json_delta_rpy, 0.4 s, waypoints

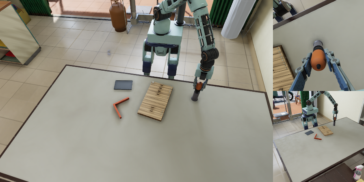R 462 320 145, -1 2 -100, 15 99 2, 37. Base. Camera 1201 130 1025, -57 -20 -80, -23 97 -8

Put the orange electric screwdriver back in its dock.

{"arm": {"grip": 0.43}}
